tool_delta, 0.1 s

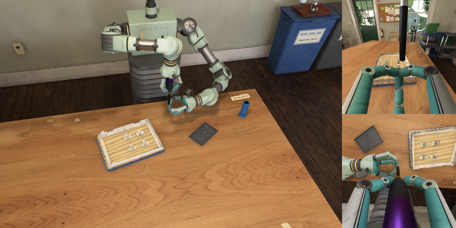R 5 866 987, -3 100 0, -98 -3 20, 24, tips 0 -22 144, 17 9 144, -17 9 144. L 5 1010 980, -94 7 -34, -32 -50 80, 0, tips 0 8 131, 7 -4 131, -6 -3 131. Base. Camera 1165, 1 73 68, 100 -2 0

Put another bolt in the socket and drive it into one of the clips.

R503498505501500498485t502525485i469479473m522487485 L500500500500500500500t500499499i497502498m503502499 B500500500
